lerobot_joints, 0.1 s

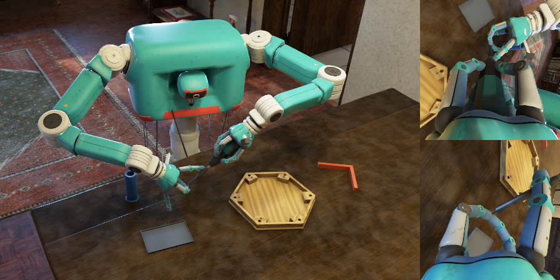R joints 51 53 -60 104 -82 50 -147, 434 -100 96, 0 71 -70, 97 16 16, 0, tips 0 -5 111, 84 0 117, 0 5 111, -89 0 114. L joints 76 48 -69 107 -79 48 -3, 429 12 210, -1 -69 -72, 33 -68 65, 27, tips 0 20 121, 19 0 122, 0 -20 122, -20 0 122. Torso joints 421. Base. Camera 1527 -386 1104, -77 25 -58, 28 96 4
{"right_j1.pos": 51.4, "right_j2.pos": 52.6, "right_j3.pos": -59.8, "right_j4.pos": 104.1, "right_j5.pos": -81.6, "right_j6.pos": 49.7, "right_j7.pos": -146.9, "right_grip.pos": 0, "right_thumb_x.pos": 0.0, "right_thumb_y.pos": -5.3, "right_thumb_z.pos": 110.8, "right_index_x.pos": 84.3, "right_index_y.pos": 0.0, "right_index_z.pos": 117.4, "right_middle_x.pos": 0.0, "right_middle_y.pos": 4.8, "right_middle_z.pos": 110.8, "right_ring_x.pos": -89.3, "right_ring_y.pos": 0.0, "right_ring_z.pos": 114.5, "left_j1.pos": 75.8, "left_j2.pos": 48.3, "left_j3.pos": -68.6, "left_j4.pos": 107.4, "left_j5.pos": -78.7, "left_j6.pos": 48.4, "left_j7.pos": -3.3, "left_grip.pos": 21, "left_thumb_x.pos": 0.0, "left_thumb_y.pos": 20.0, "left_thumb_z.pos": 121.4, "left_index_x.pos": 19.4, "left_index_y.pos": 0.0, "left_index_z.pos": 121.9, "left_middle_x.pos": 0.0, "left_middle_y.pos": -19.9, "left_middle_z.pos": 122.5, "left_ring_x.pos": -20.3, "left_ring_y.pos": 0.0, "left_ring_z.pos": 122.5, "t1.pos": 421.4, "forward.pos": 0.0, "left.pos": 0.0, "turn_left.pos": 0.0}

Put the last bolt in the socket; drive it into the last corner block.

{"right_j1.pos": 51.4, "right_j2.pos": 52.6, "right_j3.pos": -59.8, "right_j4.pos": 104.1, "right_j5.pos": -81.6, "right_j6.pos": 49.7, "right_j7.pos": -146.9, "right_grip.pos": 0, "right_thumb_x.pos": 0.0, "right_thumb_y.pos": -1.3, "right_thumb_z.pos": 108.8, "right_index_x.pos": 82.7, "right_index_y.pos": 0.0, "right_index_z.pos": 118.2, "right_middle_x.pos": 0.0, "right_middle_y.pos": -0.2, "right_middle_z.pos": 107.8, "right_ring_x.pos": -87.7, "right_ring_y.pos": 0.0, "right_ring_z.pos": 115.2, "left_j1.pos": 75.5, "left_j2.pos": 48.0, "left_j3.pos": -68.1, "left_j4.pos": 107.4, "left_j5.pos": -79.3, "left_j6.pos": 48.8, "left_j7.pos": -9.2, "left_grip.pos": 9, "left_thumb_x.pos": 0.0, "left_thumb_y.pos": -7.0, "left_thumb_z.pos": 103.5, "left_index_x.pos": -21.4, "left_index_y.pos": -4.0, "left_index_z.pos": 87.1, "left_middle_x.pos": 1.0, "left_middle_y.pos": 22.1, "left_middle_z.pos": 85.4, "left_ring_x.pos": 20.7, "left_ring_y.pos": -4.0, "left_ring_z.pos": 87.5, "t1.pos": 421.5, "forward.pos": 0.0, "left.pos": 0.0, "turn_left.pos": 0.0}
